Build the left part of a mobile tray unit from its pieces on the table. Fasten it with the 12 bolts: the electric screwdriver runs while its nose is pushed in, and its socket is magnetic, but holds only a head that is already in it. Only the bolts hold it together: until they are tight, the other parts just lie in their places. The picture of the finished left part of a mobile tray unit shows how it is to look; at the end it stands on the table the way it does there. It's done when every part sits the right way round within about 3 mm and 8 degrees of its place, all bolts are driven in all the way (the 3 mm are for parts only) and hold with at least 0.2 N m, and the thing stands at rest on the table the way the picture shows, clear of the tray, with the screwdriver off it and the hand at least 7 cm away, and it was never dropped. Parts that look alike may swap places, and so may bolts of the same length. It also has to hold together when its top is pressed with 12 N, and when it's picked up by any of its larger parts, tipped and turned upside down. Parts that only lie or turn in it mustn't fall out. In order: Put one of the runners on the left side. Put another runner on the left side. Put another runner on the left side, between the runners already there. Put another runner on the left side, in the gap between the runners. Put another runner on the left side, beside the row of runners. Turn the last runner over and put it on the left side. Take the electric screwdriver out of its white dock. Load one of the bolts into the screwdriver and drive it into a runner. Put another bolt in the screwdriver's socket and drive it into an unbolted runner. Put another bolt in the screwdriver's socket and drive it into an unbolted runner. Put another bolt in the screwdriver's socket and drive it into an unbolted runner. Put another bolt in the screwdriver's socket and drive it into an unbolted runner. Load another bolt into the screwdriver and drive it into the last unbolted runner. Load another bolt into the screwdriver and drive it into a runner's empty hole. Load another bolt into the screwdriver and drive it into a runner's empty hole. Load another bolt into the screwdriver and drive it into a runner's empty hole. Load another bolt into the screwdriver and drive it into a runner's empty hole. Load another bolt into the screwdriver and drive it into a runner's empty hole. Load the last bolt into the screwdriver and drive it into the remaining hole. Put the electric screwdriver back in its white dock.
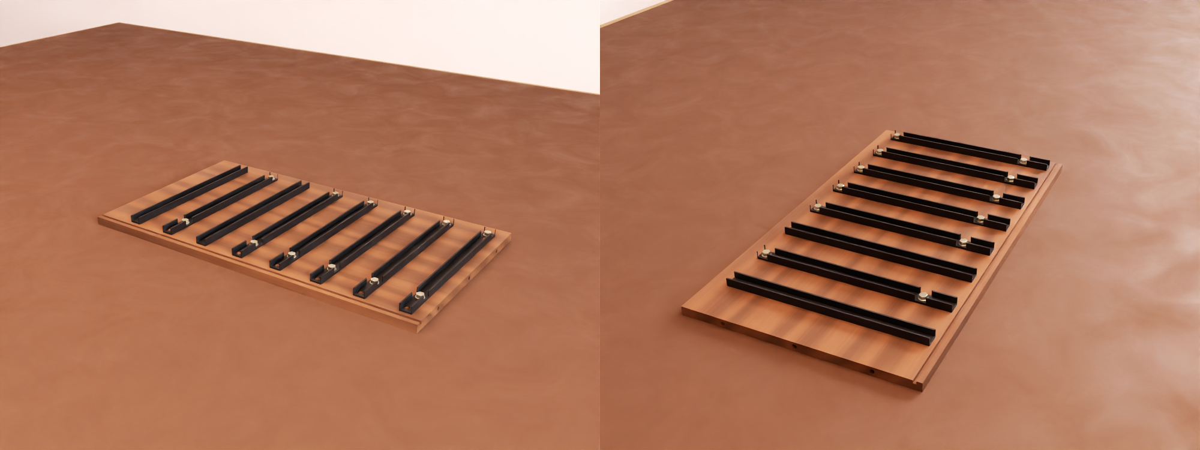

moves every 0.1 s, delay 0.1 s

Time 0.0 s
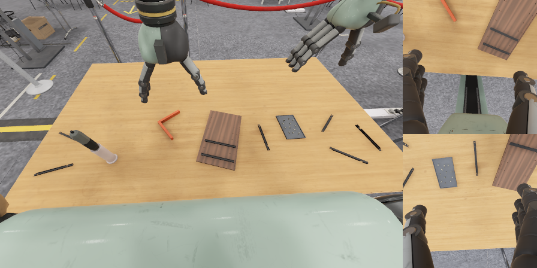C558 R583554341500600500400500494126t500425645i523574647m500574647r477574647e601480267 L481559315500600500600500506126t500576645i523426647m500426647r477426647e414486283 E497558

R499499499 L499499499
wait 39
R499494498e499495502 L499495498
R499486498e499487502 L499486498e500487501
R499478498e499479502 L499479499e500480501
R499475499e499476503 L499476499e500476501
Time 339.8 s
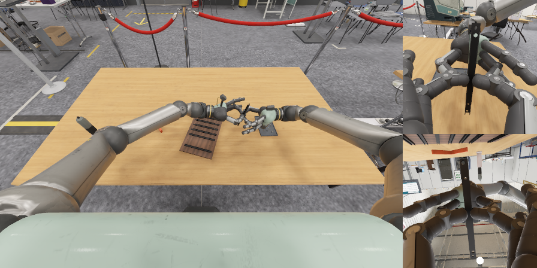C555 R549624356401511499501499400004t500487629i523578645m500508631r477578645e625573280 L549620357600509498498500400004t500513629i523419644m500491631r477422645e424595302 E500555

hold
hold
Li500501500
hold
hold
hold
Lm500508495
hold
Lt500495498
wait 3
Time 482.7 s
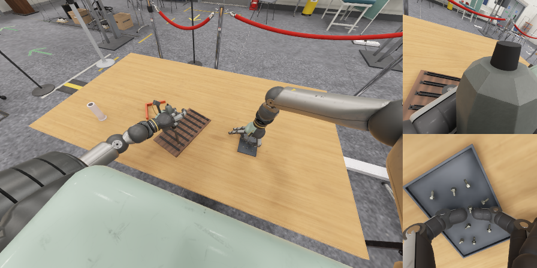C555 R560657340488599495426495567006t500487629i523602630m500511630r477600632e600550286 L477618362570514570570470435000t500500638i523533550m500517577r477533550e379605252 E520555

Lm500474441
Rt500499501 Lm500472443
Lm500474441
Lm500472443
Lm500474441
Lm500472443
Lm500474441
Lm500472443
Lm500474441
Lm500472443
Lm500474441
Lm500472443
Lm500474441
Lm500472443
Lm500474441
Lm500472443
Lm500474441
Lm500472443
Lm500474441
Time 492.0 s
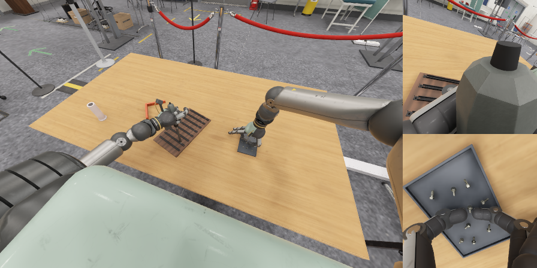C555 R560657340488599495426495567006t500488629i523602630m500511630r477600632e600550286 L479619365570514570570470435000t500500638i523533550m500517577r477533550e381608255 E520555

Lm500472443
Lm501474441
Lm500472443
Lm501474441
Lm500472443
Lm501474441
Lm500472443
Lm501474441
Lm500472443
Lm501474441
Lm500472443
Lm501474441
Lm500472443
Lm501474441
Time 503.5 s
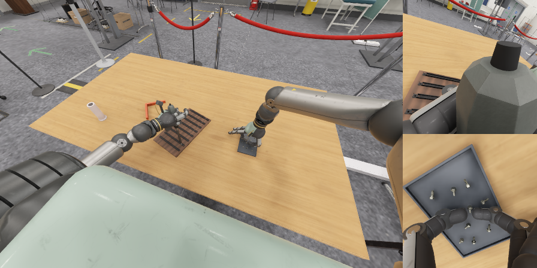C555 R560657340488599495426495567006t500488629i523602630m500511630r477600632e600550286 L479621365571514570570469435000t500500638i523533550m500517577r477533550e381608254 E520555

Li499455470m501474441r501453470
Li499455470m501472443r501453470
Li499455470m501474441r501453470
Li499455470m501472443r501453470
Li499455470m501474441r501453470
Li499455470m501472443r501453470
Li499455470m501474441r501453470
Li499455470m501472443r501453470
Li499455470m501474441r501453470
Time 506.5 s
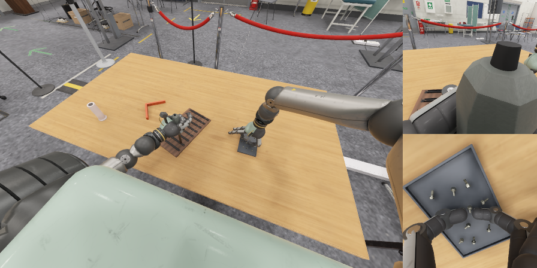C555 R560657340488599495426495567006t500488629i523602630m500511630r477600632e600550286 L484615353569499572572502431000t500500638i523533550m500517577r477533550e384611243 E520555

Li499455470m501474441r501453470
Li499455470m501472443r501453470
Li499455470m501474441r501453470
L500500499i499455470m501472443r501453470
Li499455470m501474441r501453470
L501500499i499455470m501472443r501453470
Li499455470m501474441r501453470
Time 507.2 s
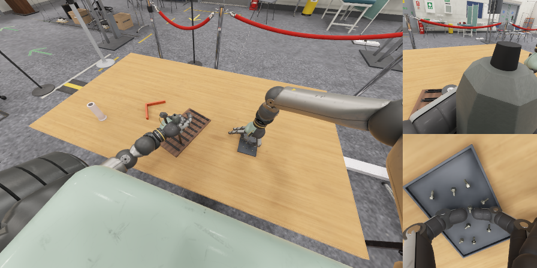C555 R560657340488599495426495567006t500488629i523602630m500511630r477600632e600550286 L484616353569499572572502431000t500500638i523533550m500517577r477533550e384611243 E520555

Li499455470m501472443r501453470
Li499455470m501474441r501453470
Li499455470m501472443r501453470
Li499455470m501474441r501453470
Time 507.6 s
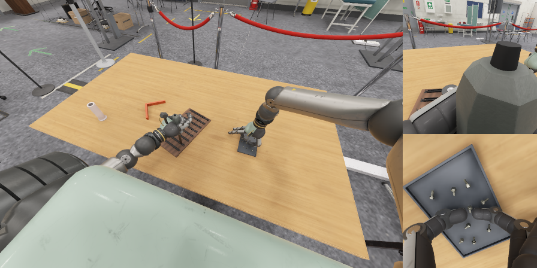C555 R560657340488599495426495567006t500488629i523602630m500511630r477600632e600550286 L484616353569500572572502431000t500500638i523533550m500517577r477533550e384611243 E520555

Li499455470m501472443r501453470
Li499455470m501474441r501453470
L500500498i499455470m501472443r501453470
L500502498i499455470m501474441r501453470
L501504499i499455470m501472443r501453470
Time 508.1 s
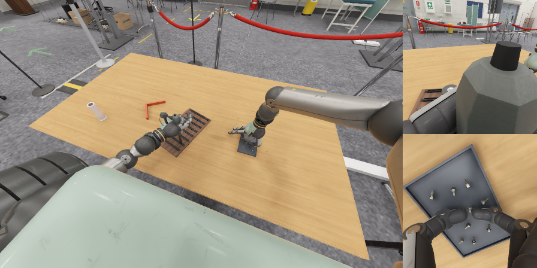C555 R560657340488599495426495567006t500488629i523602630m500511630r477600632e600550286 L484616353569500572572502431000t500500638i523533550m500517577r477533550e384611243 E520555

L501508499i499455470m501474441r501453470
L500510499i499455470m501472443r501453470
L500510499i499455470m501474441r501453470
L500512499i499455470m501472443r501453470
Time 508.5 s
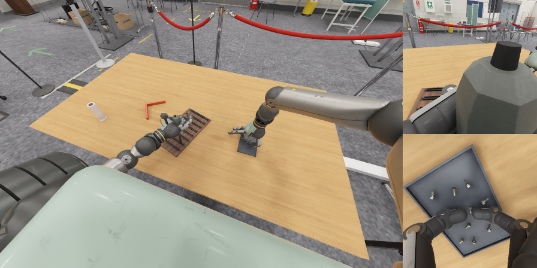C555 R560657341488599495426495567006t500488629i523602630m500511630r477600632e599550286 L484617353569500572572502431000t500500638i523533550m500517577r477533550e384611243 E520555

L500513499i499455470m501474441r501453470
L499513499i499455470m501472443r501453470
Li499455470m501474441r501453470
Li499455470m501472443r501453470
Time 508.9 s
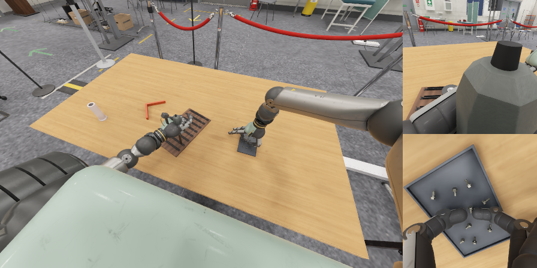C555 R560657341488599495426495567006t500488629i523602630m500511630r477600632e599551287 L484618354569502572572502431000t500500638i523533550m500517577r477533550e384611244 E520555

Li499455470m501474441r501453470
Li499455470m501472443r501453470
Li499455470m501474441r501453470
Li499455470m501472443r501453470
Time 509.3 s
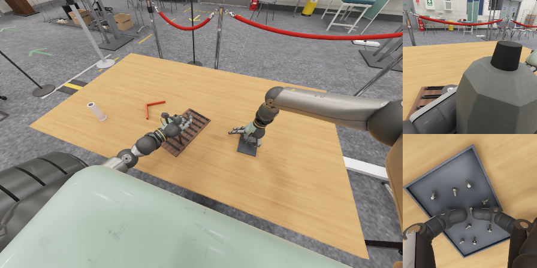C555 R560657341488599495426495567006t500488629i523602630m500511630r477600632e599551286 L484618354569502572572502431000t500500638i523533550m500517577r477533550e384611244 E520555

Li499455470m501474441r501453470
Li499455470m501472443r501453470
Li499455470m501474441r501453470
Li499455470m501472443r501453470
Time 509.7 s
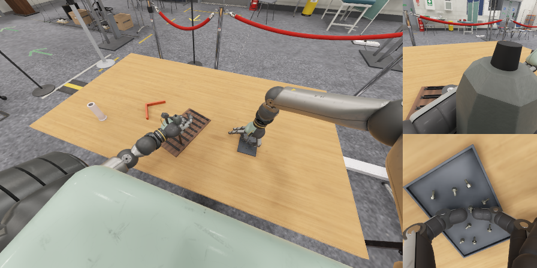C555 R560657341488599495426495567006t500488629i523602630m500511630r477600632e599551286 L484618354569502572572502431000t500500638i523533550m500517577r477533550e384611244 E520555

Li499455470m501474441r501453470
Li499455470m501472443r501453470
Li499455470m501474441r501453470
Li499455470m501472443r501453470
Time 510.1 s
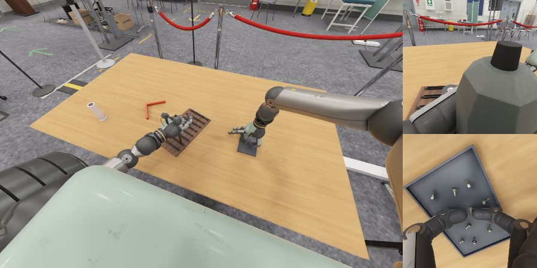C555 R560657341488599495426495567006t500488629i523602630m500511630r477600632e599551286 L484618354569502572572502431000t500500638i523533550m500517577r477533550e384611244 E520555

Li499455470m501474441r501453470
Li499455470m501472443r501453470
Li499455470m501474441r501453470
Li499455470m501472443r501453470
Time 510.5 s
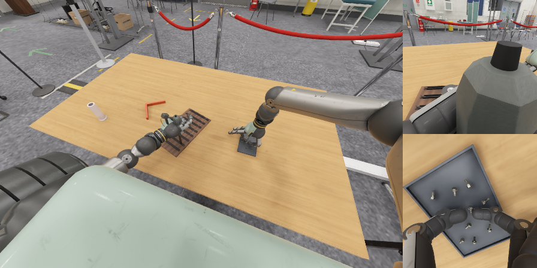C555 R560657341488599495426495567006t500488629i523602630m500511630r477600632e599550286 L484618354569502572572502431000t500500638i523533550m500517577r477533550e384611244 E520555

Li499455470m501474441r501453470
Li499455470m501472443r501453470
Li499455470m501474441r501453470
Li499455470m501472443r501453470
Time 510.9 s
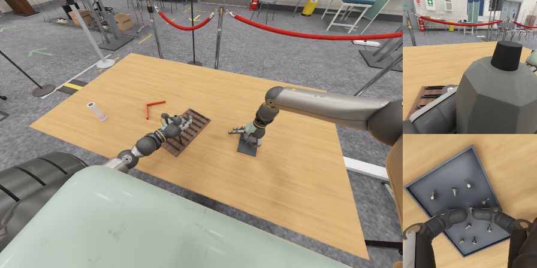C555 R560657341488599495426495567006t500488629i523602630m500511630r477600632e599551286 L484618354569502572572502431000t500500638i523533550m500517577r477533550e384612244 E520555

Li499455470m501474441r501453470
Li499455470m501472443r501453470
Li499455470m501474441r501453470
Li499455470m501472443r501453470
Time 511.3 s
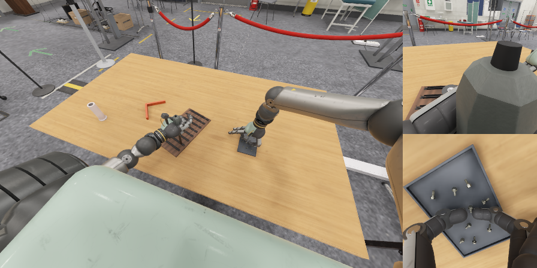C555 R560657341488599495426495567006t500488629i523602630m500511630r477600632e599550286 L484618354569502572572502431000t500500638i523533550m500517577r477533550e384611244 E520555

Li499455470m501474441r501453470
Li499455470m501472443r501453470
Li499455470m501474441r501453470
Li499455470m501472443r501453470
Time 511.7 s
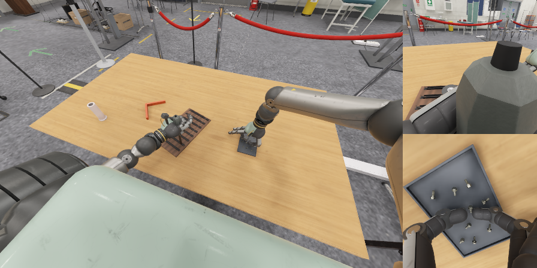C555 R560657341488599495426495567006t500488629i523602630m500511630r477600632e599551286 L484618354569502572572502431000t500500638i523533550m500517577r477533550e384611244 E520555

Li499455470m501474441r501453470
Li499455470m501472443r501453470
Li499455470m501474441r501453470
Li499455470m501472443r501453470
Li499455470m501474441r501453470
Li499455470m501472443r501453470
Li499455470m501474441r501453470
Li499455470m501472443r501453470
Li499455470m501474441r501453470
Li499455470m501472443r501453470
Rt500501500r500503497 Li499455470m501474441r501453470
R500500499t500504500m500496501 L498504498501501498500i499455470m501472443r501453470
R500501499t500505500 L497498499500501497500i499455470m501474441r501453470
R500501499t500505500m500495500r500503497 L493497503498500494500i499455470m501472443r501453470
Rt500502500m500498499 L489499507494500491500i499455470m501474441r501453470
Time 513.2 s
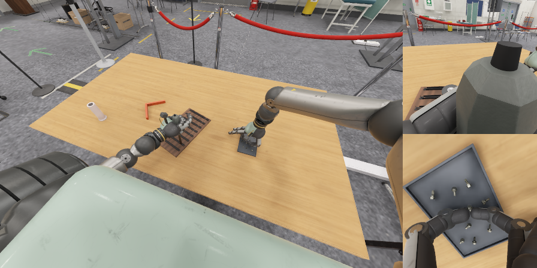C555 R560657340488599495426495567000t500491629i523602630m500508631r477599632e599550286 L483617354570501572572499430000t500500638i523533550m500517577r477533550e384611243 E520555

Rt500501499i500499501m500496498r500502498 L485502512491500488500i499455470m501472443r501453470e499499504
Rt500502498i500495505m500494497r500499501 L483505514489500486500i499455470m501474441r501453470
Ri500494505r500497503 L483506515488500486500i499455470m501472443r501453470
Ri500494505r500496503 L483508516488500486500i499455470m501474441r501453470
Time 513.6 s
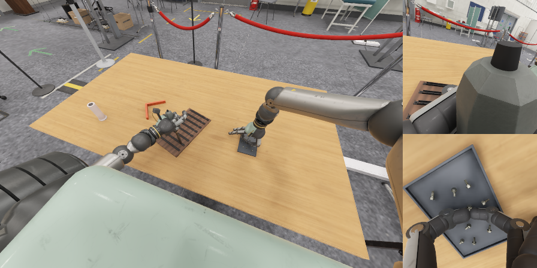C555 R560658340488599495426495567000t500492629i523600632m500507631r477598634e600551286 L477618359570499572570477432000t500500638i523533550m500517577r477533550e383610244 E520555

R501495499i500494505r500496503 L484509515488499487500i499455470m501472443r501453470
R501488499i500493505r500496503 L486509513489499488500i499455470m501474441r501453470
R501484500r500495503 L488507510491500489500i499455470m501472443r501453470
R500484500i500497502 L491505506494500491500i499455470m501474441r501453470
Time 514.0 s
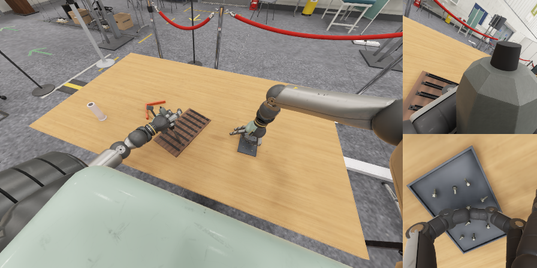C555 R560655340488599495426495567000t500492629i523592638m500506630r477593637e600549285 L470622366569499572563453439000t500500638i523533550m500517577r477533550e384611246 E520555

R500488500i500497502r500497502 L494502504496499494500i499455470m501472443r501453470
Ri500497502r500496503 L497498502497499496500i499455470m501474441r501453470e500500503
Rr500496503 L499495501i499455470m501472443r501453470
Rr500498501 L500494500499500499500i499455470m501474441r501453470
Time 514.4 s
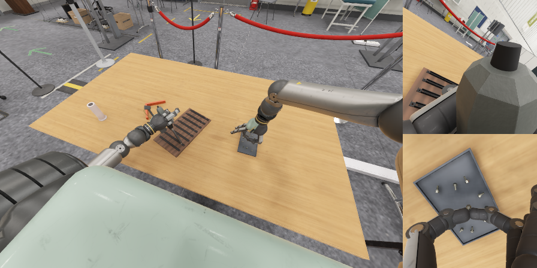C555 R560651341488599495426495567000t500492629i523588640m500506630r477588641e601547285 L467623368569497572559444442000t500500638i523533550m500517577r477533550e385612246 E520555

Rr500502499 Li499455470m501472443r501453470
Rr500502499 L500497499i499455470m501474441r501453470
Li499455470m501472443r501453470
Rr500502498 Li499455470m501474441r501453470
Li499455470m501472443r501453470
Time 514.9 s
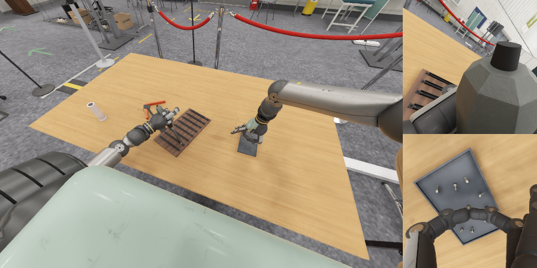C555 R560651341488599495426495567000t500492629i523587641m500506630r477589640e601547285 L467622368569497572558443442000t500500638i523533550m500517577r477533550e384612247 E520555

Li499455470m501474441r501453470
Li499455470m501472443r501453470
Li499455470m501474441r501453470
Li499455470m501472443r501453470
Li499455470m501474441r501453470
Li499455470m501472443r501453470
Li499455470m501474441r501453470
Li499455470m501472443r501453470
Rm500496498 Li499455470m501474441r501453470
Li499455470m501472443r501453470
Li499455470m501474441r501453470
Li499455470m501472443r501453470
Li499455470m501474441r501453470
Li499455470m501472443r501453470
Li499455470m501474441r501453470
Li499455470m501472443r501453470
Li499455470m501474441r501453470
Li499455470m501472443r501453470
Li499455470m501474441r501453470
Li499455470m501472443r501453470
Li499455470m501474441r501453470
Li499455470m501472443r501453470
Rt500503498 Li499455470m501474441r501453470
Li499455470m501472443r501453470
Li499455470m501474441r501453470
Li499455470m501472443r501453470
Li499455470m501474441r501453470
Li499455470m501472443r501453470
Li499455470m501474441r501453470
Li499455470m501472443r501453470
Li499455470m501474441r501453470
Li499455470m501472443r501453470
Li499455470m501474441r501453470
Li499455470m501472443r501453470
Li499455470m501474441r501453470
Li499455470m501472443r501453470
Li499455470m501474441r501453470
Li499455470m501472443r501453470
Li499455470m501474441r501453470
Li499455470m501472443r501453470
Li499455470m501474441r501453470
Li499455470m501472443r501453470
Li499455470m501474441r501453470
Li499455470m501472443r501453470
Li499455470m501474441r501453470
Li499455470m501472443r501453470
Li499455470m501474441r501453470
Li499455470m501472443r501453470
Li499455470m501474441r501453470
Li499455470m501472443r501453470
Li499455470m501474441r501453470
Li499455470m501472443r501453470
Li499455470m501474441r501453470
Li499455470m501472443r501453470
Li499455470m501474441r501453470
Li499455470m501472443r501453470
Li499455470m501474441r501453470
Li499455470m501472443r501453470
Li499455470m501474441r501453470
Li499455470m501472443r501453470
Li499455470m501474441r501453470
Li499455470m501472443r501453470
Li499455470m501474441r501453470
Li499455470m501472443r501453470
Li499455470m501474441r501453470
Li499455470m501472443r501453470
Li499455470m501474441r501453470
Li499455470m501472443r501453470
L502494497500500501500i499455470m501474441r501453470
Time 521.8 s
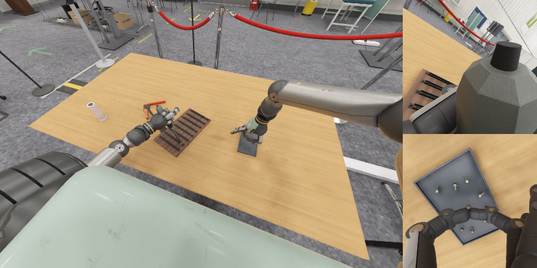C555 R560651341488599495426495567000t500492629i523587641m500506630r477586642e601547285 L467622368569497572558443442000t500500638i523533550m500517577r477533550e385612247 E520555

L504488495502500502500i499455470m501472443r501453470
L510479490506501504500i499455470m501474441r501453470
L519471482512503506500i499455470m501472443r501453470
L529466472519504509500i499455470m501474441r501453470
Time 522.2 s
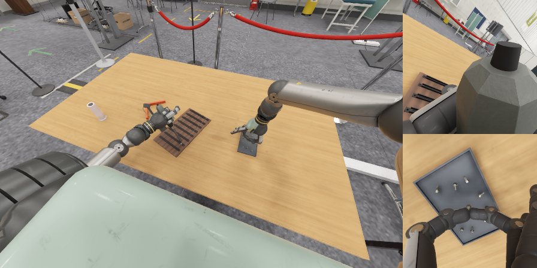C555 R560651341488599495426495567000t500492629i523587641m500506630r477586642e601547285 L469617366569495572559447439000t500500638i523533550m500517577r477533550e384611246 E520555

L537464462525505511500i499455470m501472443r501453470
L541468455528506513500i499455470m501474441r501453470
L542473450530507513500i499455470m501472443r501453470e497497500
R497497498500498500500 L544480445531508514500i499455470m501474441r501453470
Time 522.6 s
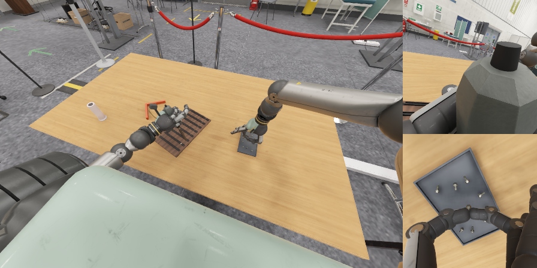C555 R560651341488599495426495567000t500492629i523587641m500506630r477586642e601547285 L484603351576483563560481422000t500500638i523533550m500517577r477533550e384611244 E520555

R492495498500496500500 L545487443531507514500i499455470m501472443r501453470
R484490498499493500500 L545495443532507514500i499455470m501474441r501453470
R475484497499489500500 L542502445532507514500i499455470m501472443r501453470
R466480496499485499500 L539510448532508515500i499455470m501474441r501453470
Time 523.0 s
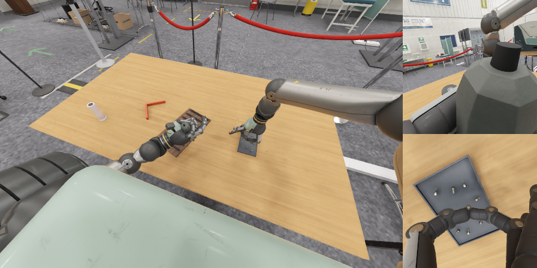C555 R557649340489599493422495563000t500492629i523587641m500506630r477586642e598546286 L503597327586475545551531420000t500500638i523533550m500517577r477533550e384611244 E520555

R460480495498482499500 L536517449531508515500i499455470m501472443r501453470
R458480496498480499500e462484514 L533524452531507515500i499455470m501474441r501453470
R456480496497479499500 L531530454531507515500i499455470m501472443r501453470
R456482496497479499500 L528535461531508515500i499455470m501474441r501453470
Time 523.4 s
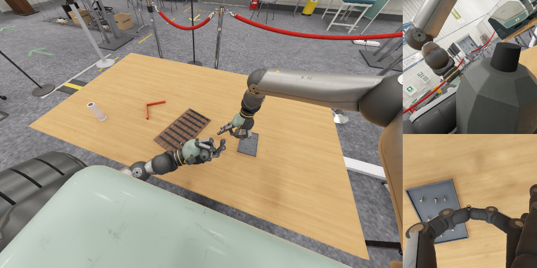C555 R540641339492599488409497541000t500492629i523587641m500506630r477586642e586539291 L520604305594477524533574441000t500500638i523533550m500517577r477533550e386613247 E520555

R456485496498480500500 L525538468531508516500i499455470m501472443r501453470
R460488494498482500500 L521539475529507515500i499455470m501474441r501453470
R464491491498483500500 L517538479526506513500i499455470m501472443r501453470
R474494488499488500500 L511529486519504510500i499455470m501474441r501453470
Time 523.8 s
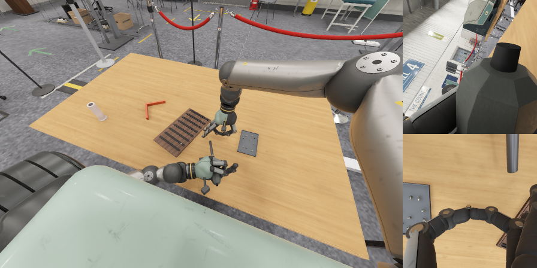C555 R522634337497599483401499512000t500492629i523587641m500506630r477586642e567535295 L531620290599490507511597479000t500500638i523533550m500517577r477533550e390617253 E520555

R483496486500492500500t500504497 L508519491513503507500i499455470m501472443r501453470
R493498487500496500500m500497499 L504509496507502505500i499455470m501474441r501453470
R498499490e500496499 L502503498i499455470m501472443r501453470
R500499494t500503498 Li499455470m501474441r501453470
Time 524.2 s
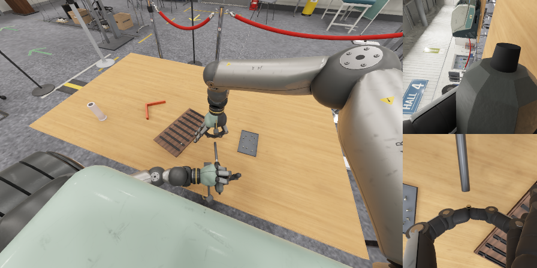C555 R514633332500598482400500498000t500492629i523587641m500506630r477586642e562533296 L534630287600499501501600499000t500500638i523533550m500517577r477533550e393618257 E520555

Li499455470m501472443r501453470
Li499455470m501474441r501453470
Li499455470m501472443r501453470
L500499499501500501500i499455470m501474441r501453470
Li499455470m501472443r501453470
Li499455470m501474441r501453470
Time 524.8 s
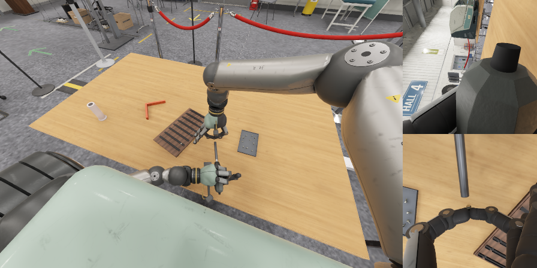C555 R513632331500598482400500498000t500492629i523587641m500506631r477586642e562532295 L534630286600500501500600500000t500500638i523533550m500517577r477533550e392618257 E520555

Li499455470m501472443r501453470
Li499455470m501474441r501453470
Li499455470m501472443r501453470
Rt500504497 Li499455470m501474441r501453470
Li499455470m501472443r501453470
Li499455470m501474441r501453470
Li499455470m501472443r501453470
Li499455470m501474441r501453470
Li499455470m501472443r501453470
Li499455470m501474441r501453470
Li499455470m501472443r501453470
Li499455470m501474441r501453470
Li499455470m501472443r501453470
Li499455470m501474441r501453470
Li499455470m501472443r501453470
Li499455470m501474441r501453470
Li499455470m501472443r501453470
Li499455470m501474441r501453470
Li499455470m501472443r501453470
Li499455470m501474441r501453470
Li499455470m501472443r501453470
Li499455470m501474441r501453470
Li499455470m501472443r501453470
Li499455470m501474441r501453470
Li499455470m501472443r501453470
Li499455470m501474441r501453470
Li499455470m501472443r501453470
Li499455470m501474441r501453470
Li499455470m501472443r501453470
Li499455470m501474441r501453470
Li499455470m501472443r501453470
Li499455470m501474441r501453470
Li499455470m501472443r501453470
Li499455470m501474441r501453470
Li499455470m501472443r501453470
Li499455470m501474441r501453470
Li499455470m501472443r501453470
Li499455470m501474441r501453470
Li499455470m501472443r501453470
Li499455470m501474441r501453470
Li499455470m501472443r501453470
Li499455470m501474441r501453470
Li499455470m501472443r501453470
Li499455470m501474441r501453470
Li499455470m501472443r501453470
Li499455470m501474441r501453470
Li499455470m501472443r501453470
Li499455470m501474441r501453470
Li499455470m501472443r501453470
Li499455470m501474441r501453470
R501499498t500503497 Li499455470m501472443r501453470
R502498496499500500500r500506496 Li499455470m501474441r501453470
R502497493499501501500 Li499455470m501472443r501453470
R502497492498501501500i500500499m500498499 Li499455470m501474441r501453470
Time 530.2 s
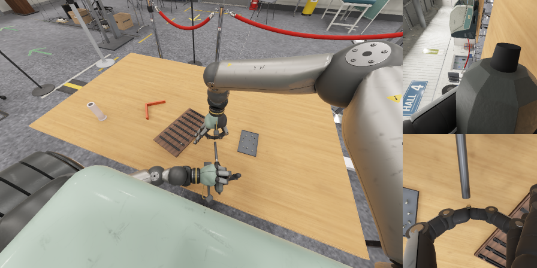C555 R514632330500598481400500498000t500492629i523587641m500506631r477587641e562532295 L534630286600500501500600500000t500500638i523533550m500517577r477533550e392618257 E520555

R503497493t500503498i500501499 Li499455470m501472443r501453470
R502498494499501500500i500499500r500504497 Li499455470m501474441r501453470
R500499495 Li499455470m501472443r501453470
R500500496 Li499455470m501474441r501453470
